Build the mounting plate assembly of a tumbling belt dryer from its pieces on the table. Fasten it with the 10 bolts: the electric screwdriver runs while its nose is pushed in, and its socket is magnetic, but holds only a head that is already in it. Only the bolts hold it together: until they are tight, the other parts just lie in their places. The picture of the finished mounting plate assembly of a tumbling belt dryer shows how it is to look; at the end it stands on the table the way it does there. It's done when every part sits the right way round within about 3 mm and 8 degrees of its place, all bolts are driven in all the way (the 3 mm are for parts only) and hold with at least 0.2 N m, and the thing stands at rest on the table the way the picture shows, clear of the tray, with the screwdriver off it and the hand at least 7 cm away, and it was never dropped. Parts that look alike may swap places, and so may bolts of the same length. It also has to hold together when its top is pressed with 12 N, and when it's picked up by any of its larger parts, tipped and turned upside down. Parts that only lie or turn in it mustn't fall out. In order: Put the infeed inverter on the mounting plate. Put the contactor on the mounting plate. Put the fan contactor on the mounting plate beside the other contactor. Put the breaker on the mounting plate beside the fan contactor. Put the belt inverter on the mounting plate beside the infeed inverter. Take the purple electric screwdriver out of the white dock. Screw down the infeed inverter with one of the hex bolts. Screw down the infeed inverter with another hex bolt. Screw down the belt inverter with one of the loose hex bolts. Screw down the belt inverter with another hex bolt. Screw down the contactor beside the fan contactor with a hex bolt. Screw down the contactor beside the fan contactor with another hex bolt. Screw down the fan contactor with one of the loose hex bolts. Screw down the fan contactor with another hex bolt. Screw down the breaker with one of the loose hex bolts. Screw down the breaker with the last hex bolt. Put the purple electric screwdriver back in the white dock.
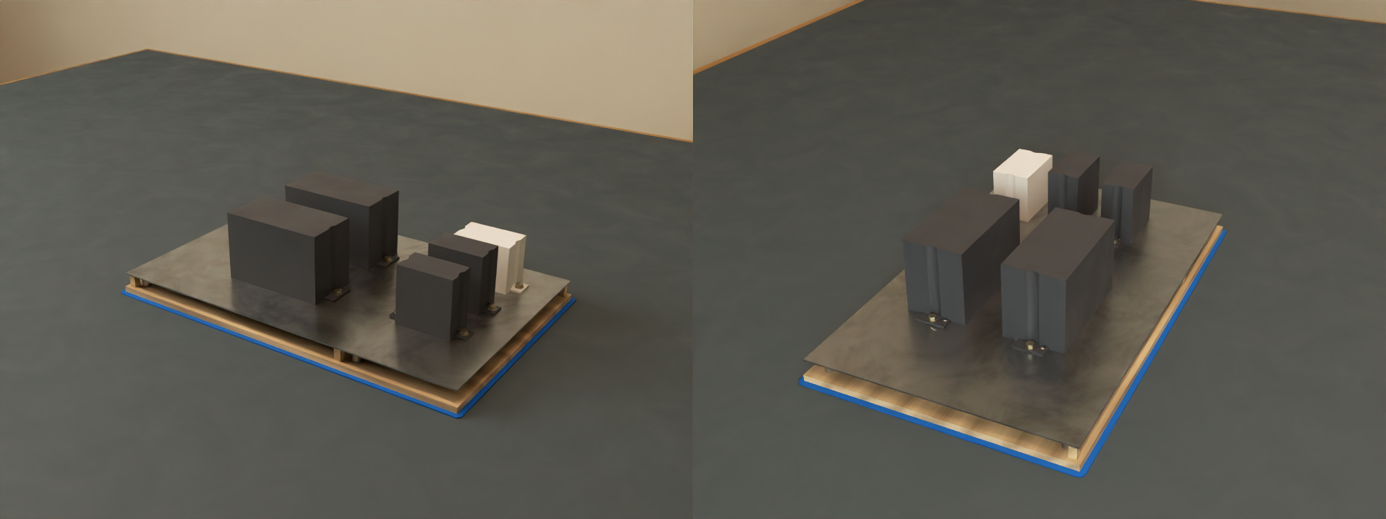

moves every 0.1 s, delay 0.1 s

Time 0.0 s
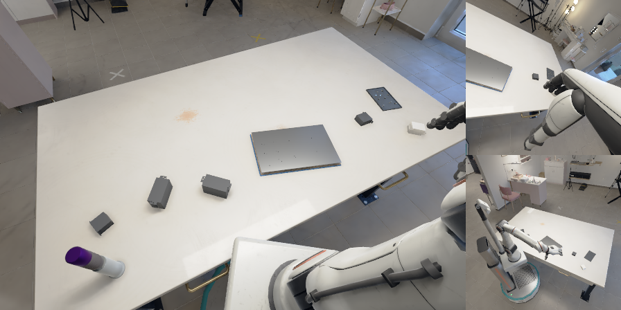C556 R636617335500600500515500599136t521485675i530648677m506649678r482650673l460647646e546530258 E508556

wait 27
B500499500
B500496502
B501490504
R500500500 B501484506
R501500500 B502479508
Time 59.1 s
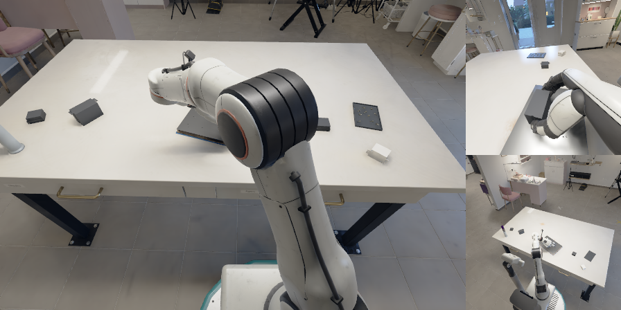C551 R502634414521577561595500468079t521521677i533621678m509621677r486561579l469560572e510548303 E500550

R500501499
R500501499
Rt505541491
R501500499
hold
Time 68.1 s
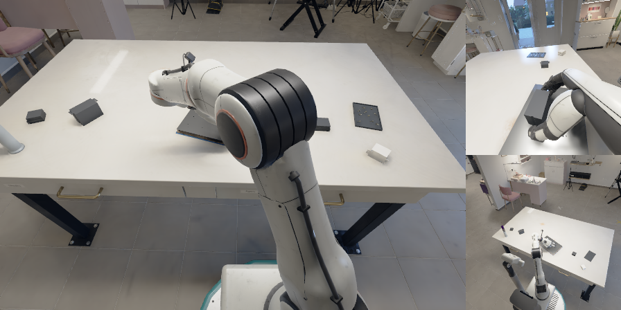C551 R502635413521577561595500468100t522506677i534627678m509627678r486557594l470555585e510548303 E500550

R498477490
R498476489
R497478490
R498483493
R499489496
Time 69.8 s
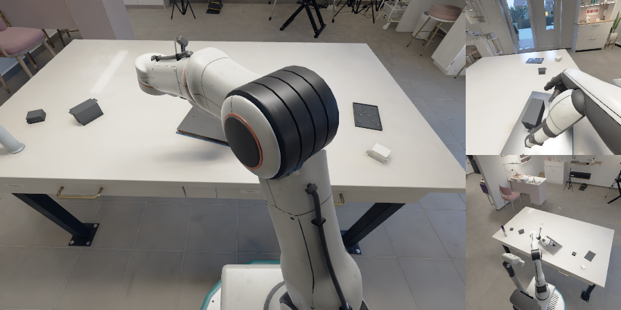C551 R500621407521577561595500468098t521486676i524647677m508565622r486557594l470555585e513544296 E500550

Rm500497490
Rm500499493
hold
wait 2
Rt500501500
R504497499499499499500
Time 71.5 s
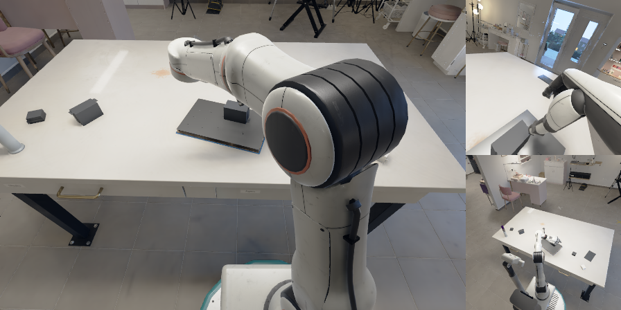C551 R524613408527592530593467519044t522522680i522613683m509562599r486557589l471556580e525538289 E500550

R532497502483483488500t501517495i501484495m500500496r500501496l500500497
R531499502483483488500t499509498i499493497m500500504r500500504l500499503
R530502501483483488500t499509498i500490496
R530504501483483488500t498498500i498501498l500499504
R532505502483483488500i499500499m500500503r500500503l500499503
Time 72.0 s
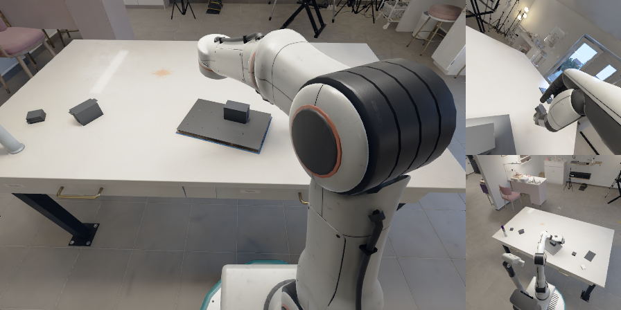C551 R541613408541591509572462558014t522542677i523593679m509561600r486557590l471556581e530536286 E500550

R532507502483483488500t500491500i499508500m500500503r500500503
R531509501483483488500t500497500i499503500m500500503l500500502
R530511500483483489500t500493500i499507500m500500503l500500502
R530513501484483489500t500499500i499501500
R530515501484483489500t500493500i500507500l500500501
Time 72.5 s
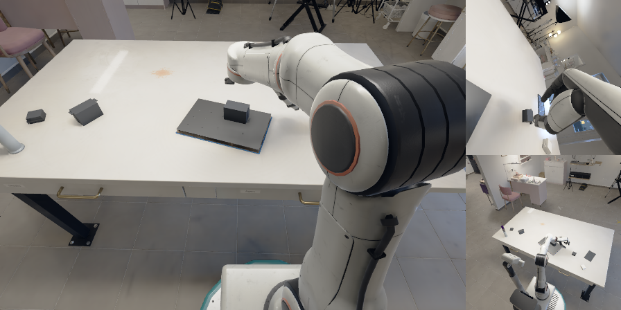C551 R559618408559580495541475588025t521534676i521599678m509561605r486557593l470555584e534535285 E500550

R530517500483483488500t500498500i500501500
R529519499484484489500t500493500i500507500
R527522499486485491500t500490500i500510500
R520521499491490494500t501488500i500512500
R511518499
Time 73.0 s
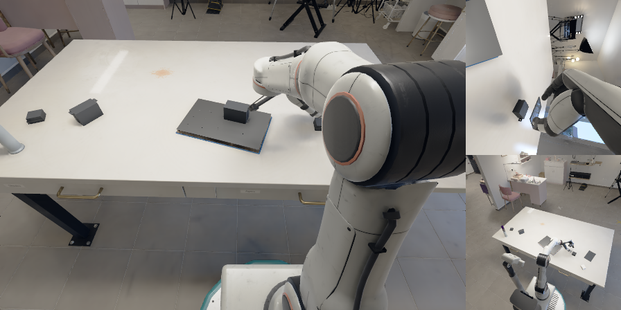C551 R574626409575566493512497599036t521526676i521607678m509561605r486557593l470555585e536536287 E500550

R505512499t500496500
R503507499
hold
hold
hold
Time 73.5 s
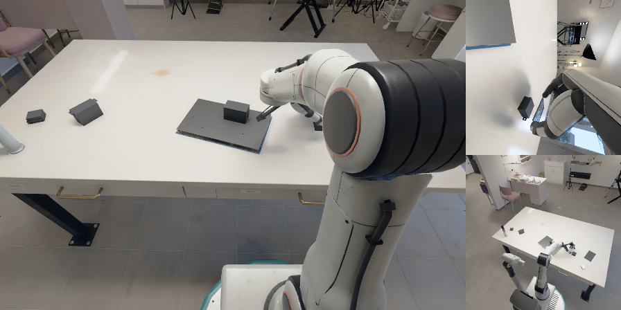C551 R578632409576564494509500600048t521518676i521615678m509561605r486557593l470555585e537536289 E500550

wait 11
R501502499
R501504499t500502500i500498500
R503509499
R505513499500499500500t500503500
R506516499t500504500i500497500
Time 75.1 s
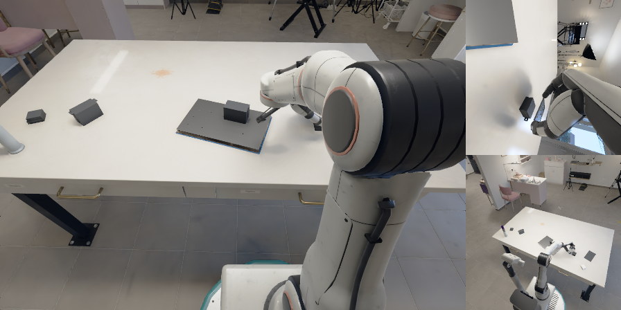C551 R578634409576564494509499600046t521519676i521613678m509561605r486557593l470555585e537537290 E500550

R506516499t500501500i500499500
R506513499
R505510499
R503507499
R501504499
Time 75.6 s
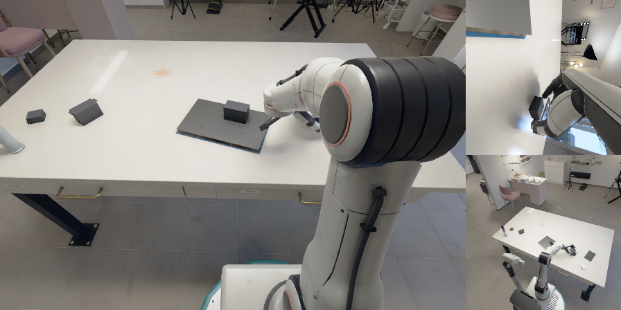C551 R581642408576564494508500600044t521521676i521612678m509561605r486557593l470555585e538538294 E500550

R501501499
hold
hold
R500499499
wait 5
Rt500505500i500495500
hold
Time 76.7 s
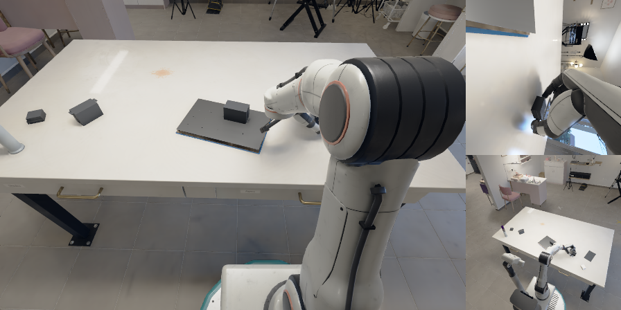C551 R581644408576564494508500600044t521521676i521612678m509561605r486557593l470555585e538538295 E500550

Ri500495500
Rt500504500i500495500
Rt500504500i500494500
Rt500504500i500494500
Rt500504500i500494500
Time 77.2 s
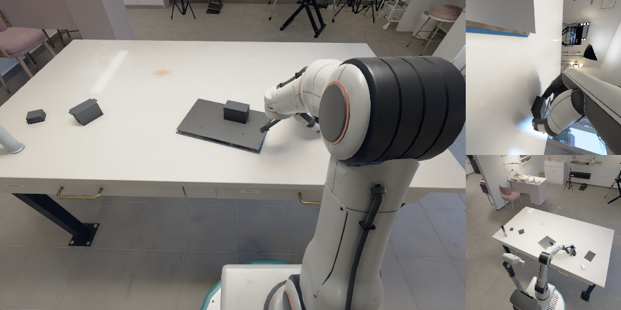C551 R581644408576564494508500600032t521528676i522603678m509561605r486557593l470555585e538538295 E500550

Rt500504500i499494500
Rt500504500i499494500
Rt501504500i500499499
Rt500499500
Rt501512498i502485497m500501498r500500499l500501499
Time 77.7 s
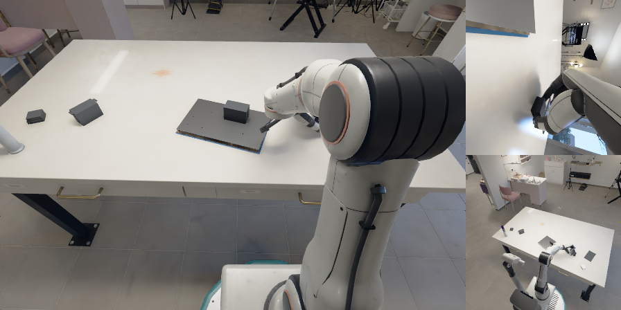C551 R581644408576564494508500600025t521533677i521598678m509561605r486557593l470555585e538538295 E500550

Rt502527493i504470492m500500496r500500496l500500497
Rt504540487i506459485m500500495l501500496
Rt504540487i506461485m500500495r500500496l501501496
Rt504541486i507461485m500500495r500500496l501501496
Rt504540487m500500496r500500496l500501496
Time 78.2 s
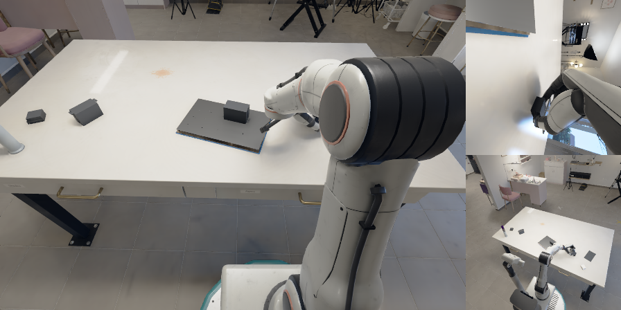C551 R581644408576564494508500600022t521534676i521594678m509562599r486557589l471556580e538538295 E500550

Rm500500496r500501496
Ri503460484m500500496r500501496l500501497
Rm500500496r499501496l500501497
Rm500500496r499501496l500501497
Rt507539487m500501497
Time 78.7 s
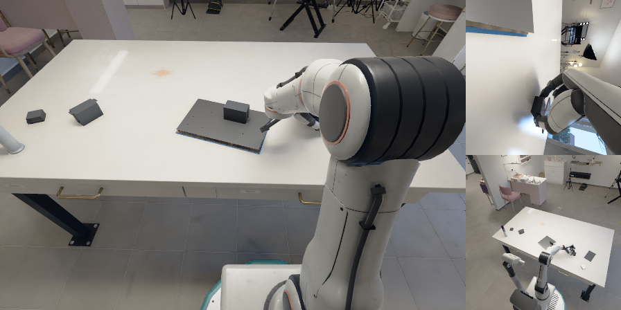C551 R581643409577564494508499600020t519536676i532593678m509562592r486558582l470558574e538538295 E500550

Ri497461484m500501497r500502498l500501498
Rt509538487m500502498l499501499
Rt506538488i493463485r500502499l499501499
Ri484470487
hold
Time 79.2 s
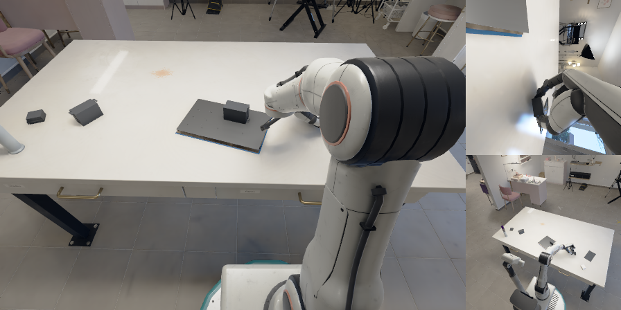C551 R580643409577564495508498600018t511538675i534590678m509564589r486561580l468559572e537538294 E500550

Rt514536489i494465486
R501497499t512536488i499462484
R501493499t510536488
R500486500t508536489
R498480502501501501500
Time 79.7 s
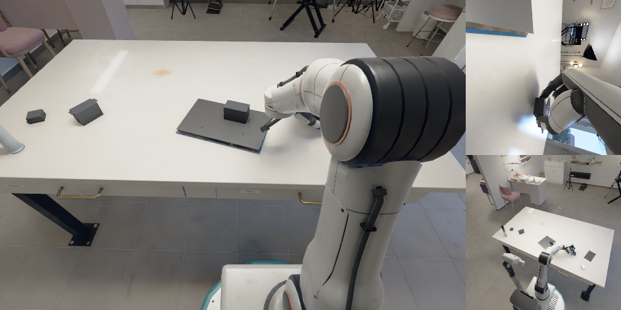C551 R581642408577564494508500600020t513537675i528592678m509564589r486561580l468559572e538538294 E500550

R489478509506506504500t507536489
R478482518512512507500
R469485524517515509500t508536489
R465490524519516510500t509536489
R461492524520517511500t509535489
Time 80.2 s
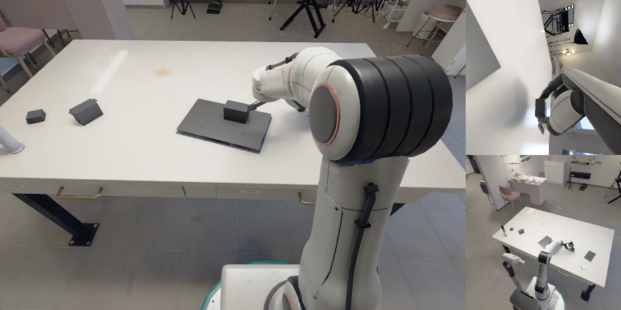C551 R570633417567574495526482595019t507537674i528591678m509564589r486561580l468559572e535539295 E500550

R459493522519516511500
R457493520520516511500t511534490
R456493517520516511500
R455494514519515512500
R455494511519515512500t513533491
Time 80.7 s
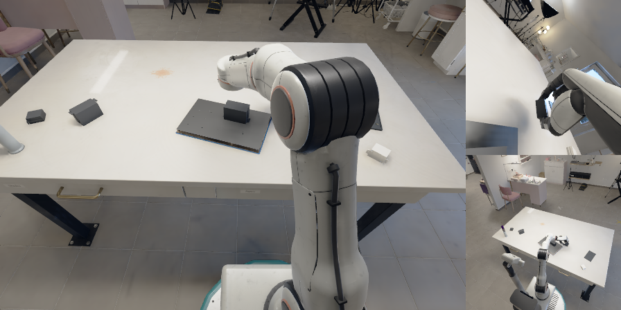C551 R544630429548587509562459567017t502538673i528590678m509564589r486561580l468559572e525546307 E500550

R455493509519516512500t513533491
R454494507518515512500t512533491
R452494504518515513500
R453495501518516513500
R453495498518516513500
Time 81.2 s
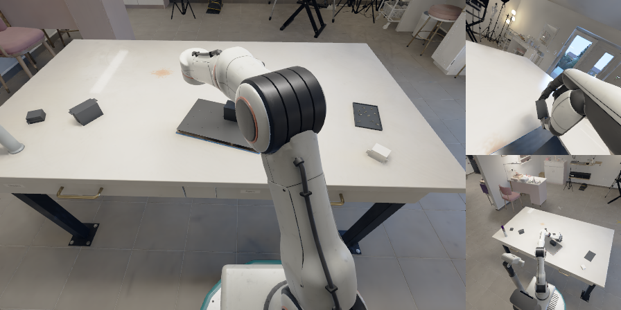C551 R520627434533590528585459533016t500539673i528589677m509564589r486561580l468559572e516551311 E500550

R452496495517516513500
R451495491517516514500
R452495488517516514500
R451495485517517514500
R452496482515517514500t514532492
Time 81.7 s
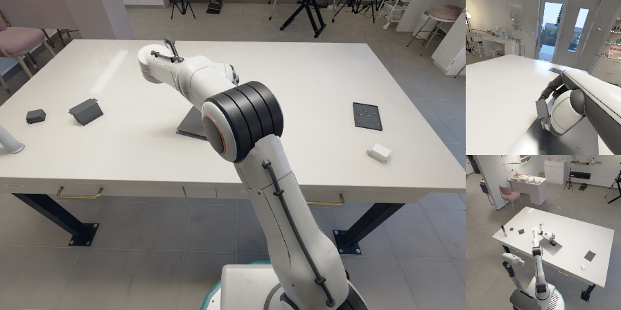C551 R489625430523583551597481488016t499539673i528589677m509564589r486561580l468559572e502561314 E500550

R456500481513515513500
R464504481511513511500
R478512487507508507500
R490518494503503503500
R499519499
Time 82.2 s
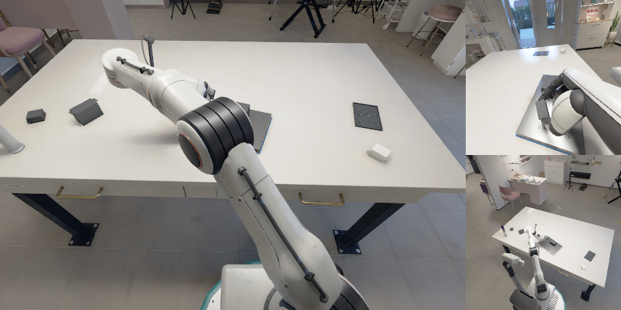C551 R473629423521576561594500467015t498539672i528588677m509564589r486561580l468559572e493567314 E500550

R501514500
R501509499
R501505499
R501503499
Rt515531492
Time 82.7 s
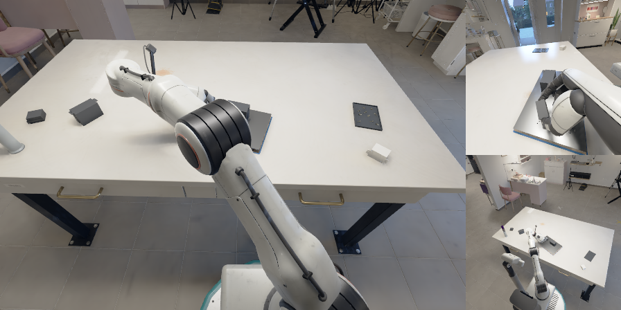C551 R472634423521576561594501467015t499539673i528588677m509564589r486561580l468559572e493568314 E500550

R501502499499500500500
hold
R500502500t514531492
hold
hold
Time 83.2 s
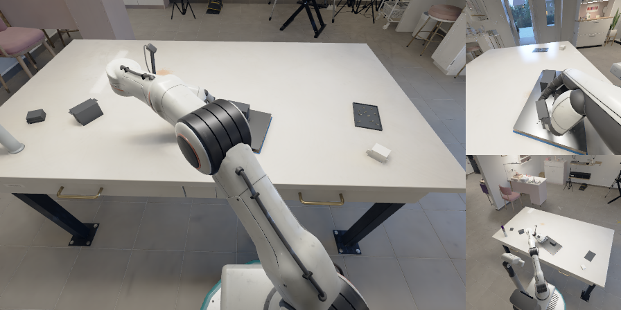C551 R472634423521577561594501467015t499539673i528588677m509564589r486561580l468559572e493568315 E500550

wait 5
Ri500466485
hold
Rt513531492i501465484
Ri504464483
hold
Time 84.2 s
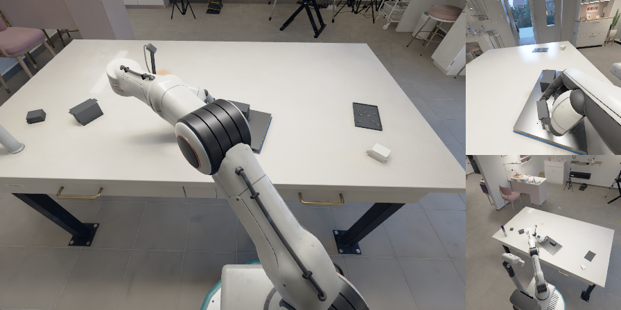C551 R472634423521577561594501467016t499538673i524588677m509564589r486561580l468559572e493568315 E500550

Rt513532492
Rt513532492i504465484
hold
Rt512532492
Rt512533492i506464484
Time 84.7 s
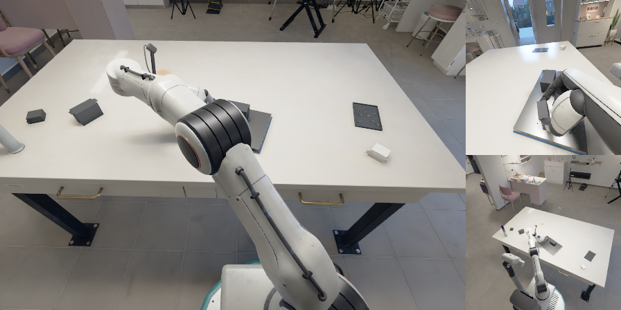C551 R473634423521577561594501467017t498537673i523587676m509564589r486561580l468559572e493568315 E500550

hold
hold
Rt513533492i503467484
Ri503467485
Rt514533492i501469485
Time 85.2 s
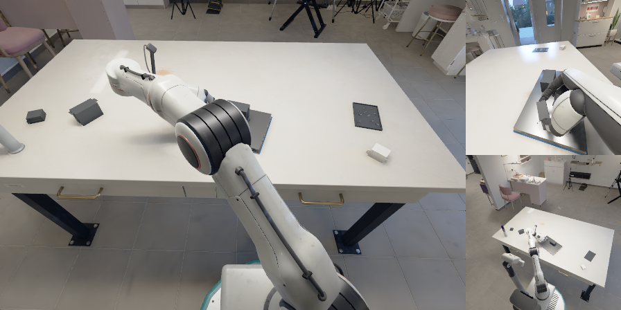C551 R472633423521577561594501467016t497537672i527585676m509564589r486561580l468559572e493568315 E500550

Rt515536492i501467486
Ri501467485
R502502499i497472488
Ri503464483
Rt516536491i498467485
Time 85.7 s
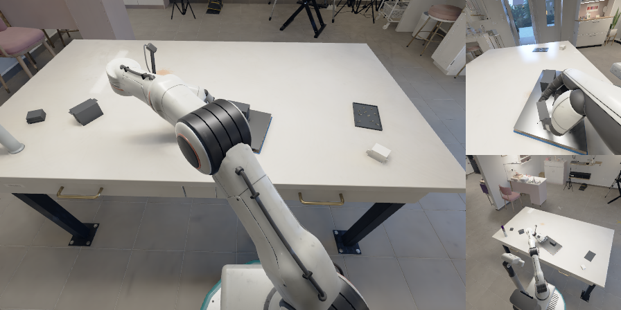C551 R472634423520577561594501467014t497539673i530584676m509564589r486561580l468559572e493568315 E500550

Rt517534491i494472487
Ri500465483
Rt518530494i498471487r500501499
R502500499t519525496i494477490
R502499499t520522497i495479492
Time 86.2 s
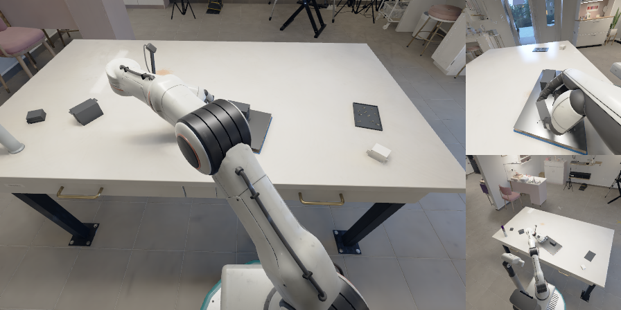C551 R472633423520577561594501467011t496541672i532583677m509564589r486561580l468559572e493568315 E500550

R502497499t520520498i492483494
R501497499t518521498i498479492
Rt514522497
Rt510523496i500478492
Ri500479493
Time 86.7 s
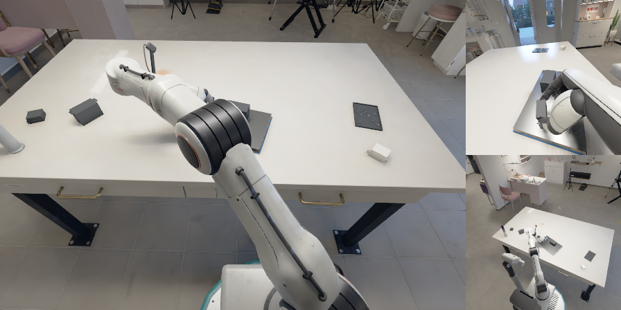C551 R472633423521577560594500467020t506534676i525587678m509564589r486561579l468559572e493568314 E500550

Rt509523496i501480493
hold
hold
hold
Ri502480493
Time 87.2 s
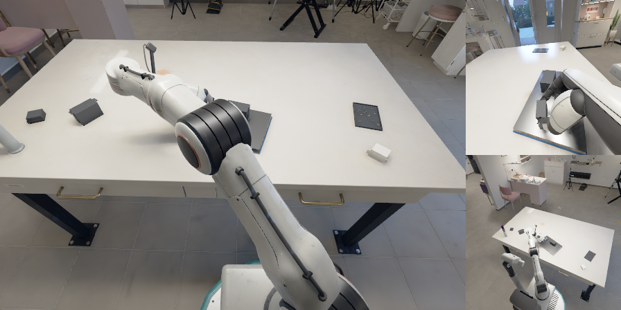C551 R472633423521577560594500467020t506534676i523588678m509564589r486561579l468559572e493568314 E500550

hold
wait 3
Rt508523495
hold
hold
hold
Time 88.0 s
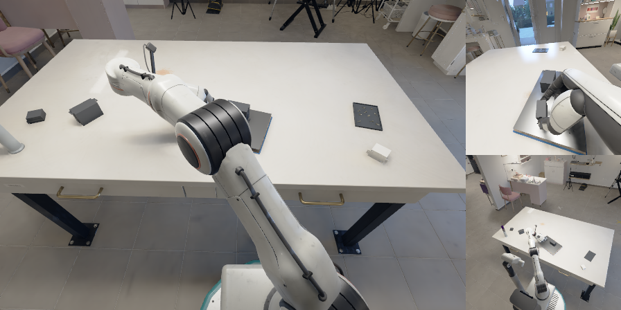C551 R472633423521577560594500467020t506534676i523588678m509564589r486561579l468559572e493568314 E500550

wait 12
Rt508523496i503481494
hold
hold
hold
hold
hold
hold
hold
hold
hold
Rt509519497i501484495
Rt510517498i501486496
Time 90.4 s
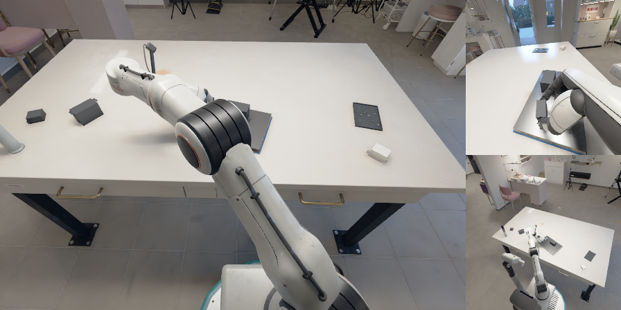C551 R472633423521577560594500467020t506534676i524588678m509564589r486561579l468559572e493568314 E500550

Rt510516498i500488496
Rt509515498i500489496
Rt508514498i500489497
Ri501489497
Rt506513498i501489497
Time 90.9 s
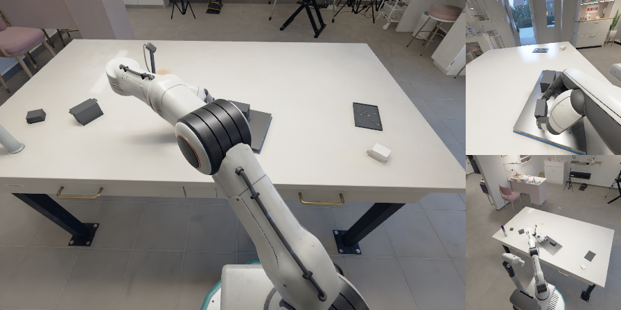C551 R472633423521577560594500467022t511534676i522590678m509564589r486561579l468559572e493568314 E500550

hold
Rt505513498i501489497
hold
hold
hold
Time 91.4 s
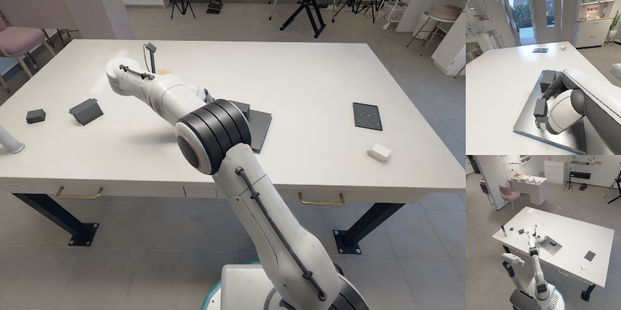C551 R472633423521577560594500467022t514534677i522591678m509564589r486561579l468559572e493568314 E500550

hold
Rt504512498
hold
hold
Ri501490497
hold
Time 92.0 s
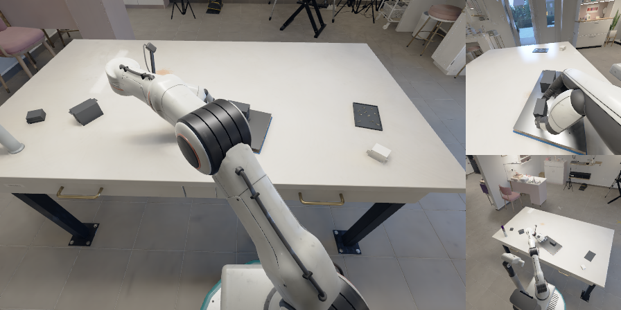C551 R472633423521577560594500467022t515533677i522591678m509564589r486561579l468559572e493568314 E500550

hold
hold
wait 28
R501500500501501500500
R502501501503503501500
R503504503504505501500
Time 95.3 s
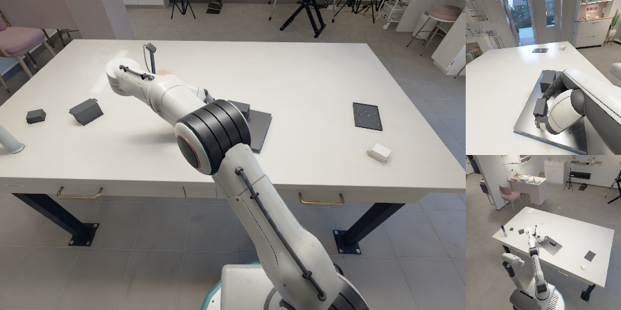C551 R473633423522576561594501465022t515534677i522591678m509564589r486561579l468559572e493568315 E500550

R503504503505505500500
R502504502504504500500
hold
R501500500501501500500
hold
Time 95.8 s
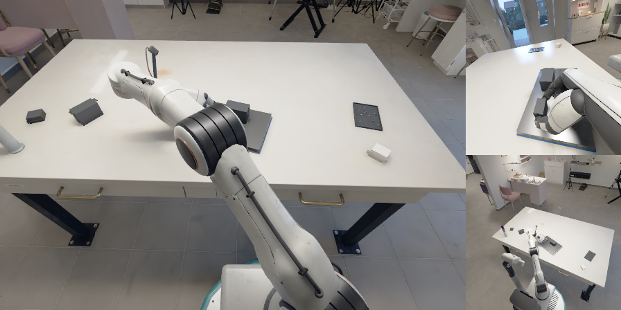C551 R473635425525573564592503460022t515534677i522591678m509564589r486561579l468559572e492572317 E500550

R501499499
hold
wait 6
R501500499
R501501499500500501500
R501502500
